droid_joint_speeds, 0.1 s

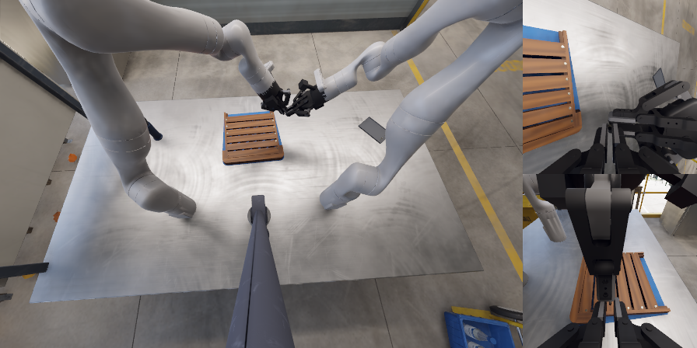R joints -20 23 -12 122 -54 60 138, 398 -158 218, 0 77 -64, 100 0 0, 10. L joints 39 25 -1 98 -38 41 -15, 394 -120 235, -1 -54 -84, 0 -84 54, 6. Camera -104 -3 800, 36 -2 -93, -6 -100 0

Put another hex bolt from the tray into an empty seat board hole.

[-0.15, -0.06, 0.16, -0.09, 0.24, 0.23, -0.26, 0.88, 0.01, -0.02, 0.02, 0.03, 0.04, 0.00, -0.01, 1.00]
